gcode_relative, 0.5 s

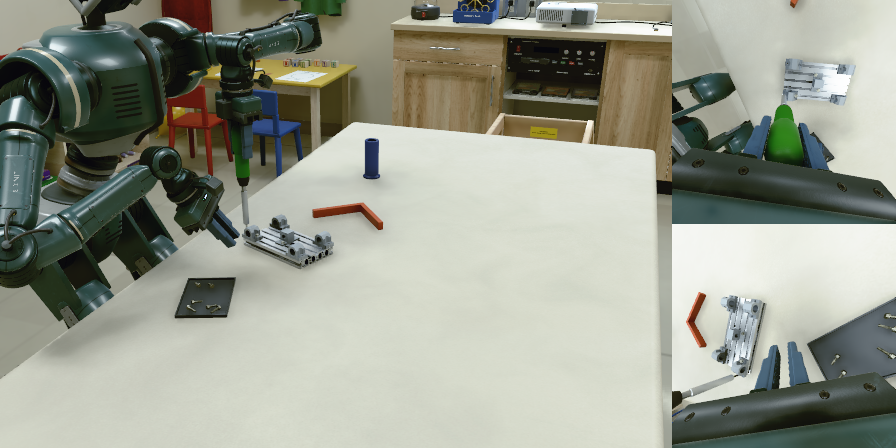R 369 -103 92, 42 39 -82, 11 -92 -38, 12. L 317 55 218, 0 0 -100, 87 -50 0, 36. Base. Camera 1052 -1245 682, -34 85 -39, 93 37 -1

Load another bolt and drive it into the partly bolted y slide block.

T1 G91 G1 X-10.3 Y-18.4 Z-5.7 A-7.2 B11.9 C-15.1 S12.2
T2 G91 G1 X0.0 Y0.0 Z0.0 A0.0 B0.0 C0.0 S26.2
